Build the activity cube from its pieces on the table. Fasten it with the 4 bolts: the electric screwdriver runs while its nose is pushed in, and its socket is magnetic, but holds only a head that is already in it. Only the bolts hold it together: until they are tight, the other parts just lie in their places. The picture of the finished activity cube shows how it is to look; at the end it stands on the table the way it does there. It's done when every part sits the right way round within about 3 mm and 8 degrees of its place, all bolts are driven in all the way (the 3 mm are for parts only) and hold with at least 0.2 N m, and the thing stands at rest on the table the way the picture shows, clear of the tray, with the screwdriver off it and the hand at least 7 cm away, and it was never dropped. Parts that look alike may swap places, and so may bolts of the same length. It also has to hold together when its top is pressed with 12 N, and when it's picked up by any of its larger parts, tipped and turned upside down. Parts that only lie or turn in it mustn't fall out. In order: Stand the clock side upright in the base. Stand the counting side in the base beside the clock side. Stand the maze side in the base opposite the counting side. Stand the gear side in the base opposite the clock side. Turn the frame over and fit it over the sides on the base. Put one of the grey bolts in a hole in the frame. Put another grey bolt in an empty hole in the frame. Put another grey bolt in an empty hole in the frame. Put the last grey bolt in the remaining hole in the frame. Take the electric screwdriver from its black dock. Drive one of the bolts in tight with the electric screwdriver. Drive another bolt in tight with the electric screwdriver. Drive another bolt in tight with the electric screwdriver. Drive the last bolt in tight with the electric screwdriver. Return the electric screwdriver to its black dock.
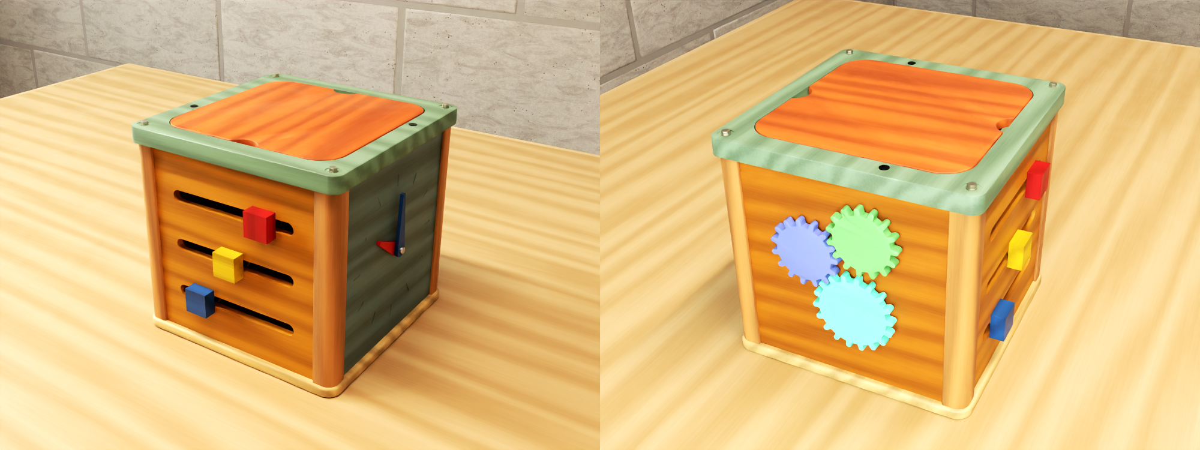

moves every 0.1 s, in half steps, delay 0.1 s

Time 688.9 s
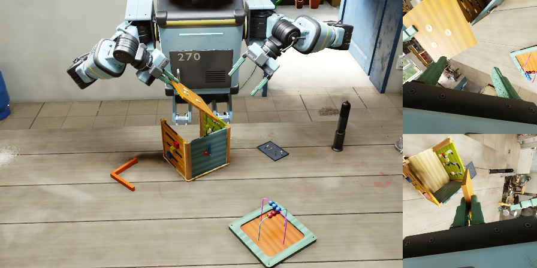C535 R472667567567570525566429525007e385669596 L526663554434571474573552456087e620646614

R500500500500500500500
R500500500
hold
hold
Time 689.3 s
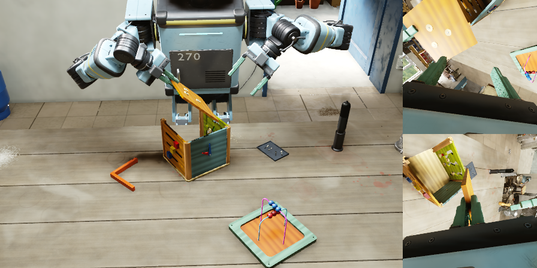C535 R472667568566571525566429525007e385669596 L526662554434571474573552456087e620646614

hold
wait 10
R500498502502502502500
R504496506504504506500
R508494512508510514500
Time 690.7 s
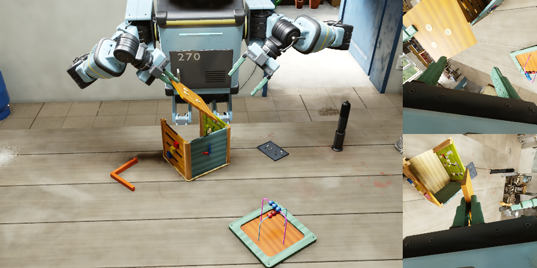C535 R472667568565571525567430524007e385669596 L526662554434571474573552456087e620646614

R514492522516518522500
R517490530519524532500
R519490536523530541500
R523492539523534545500
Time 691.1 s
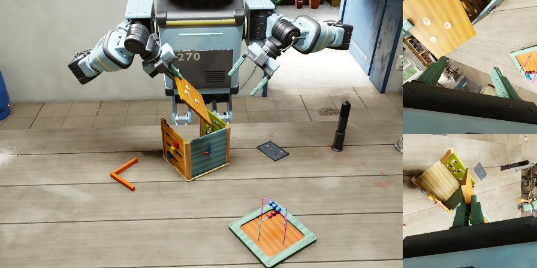C535 R475666573553581525583444505007e388663593 L526662554434571474573552456087e620646614

R523494541521538544500
R521498540517540544500
R521502540515540546500
R521508540511542546500e540430489
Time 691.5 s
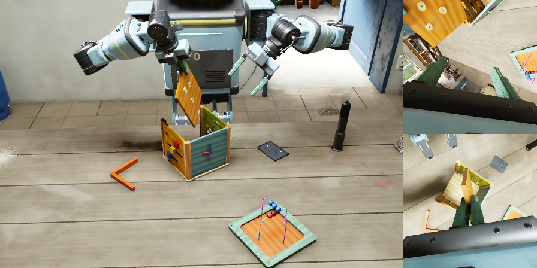C535 R480665582530592526593477472007e396652588 L526662554434571474573552456087e620646614

R523514539507544546500e540426495
R521520538505544544500
R521524538501542544500
R521530538499542544500e558442497
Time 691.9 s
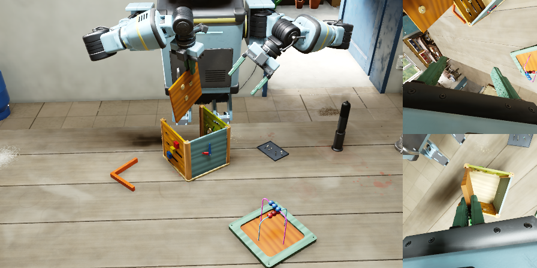C535 R485669591505596526581511442007e407638586 L526662554434571474573552456087e620645614

R519530534495540542500
R513530528493534534500e552462501
R510528522493524524500 Le500498502
R506526512496514516500e528496499
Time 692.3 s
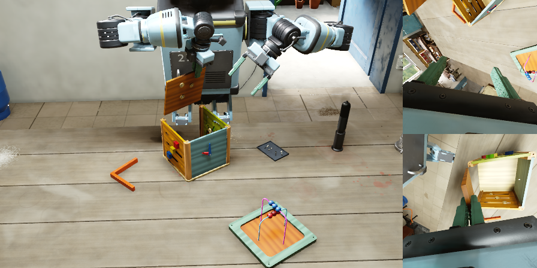C535 R489676598484596524556529423007e419628585 L526663554434571474573552456087e620646614

R504514504498506508500
R502518502
hold
R500500502500500500500
